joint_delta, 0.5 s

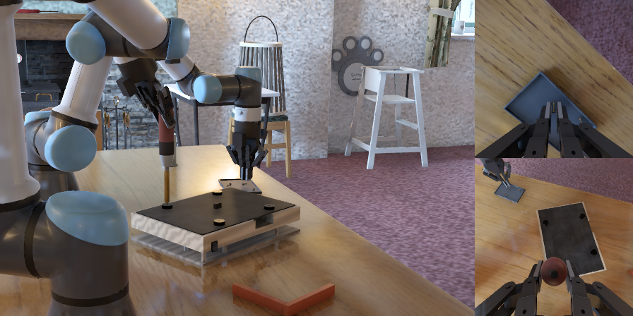R joints 58 -5 115 131 109 38, 278 40 273, 45 12 -88, 28 -96 1, 33. L joints -13 21 115 135 90 27, 601 402 41, -1 -1 -100, 63 -77 0, 8. Camera -56 -1439 525, 32 92 -22, 95 -32 2

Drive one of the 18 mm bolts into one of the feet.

R498501508511498498490 L500500500500500500501
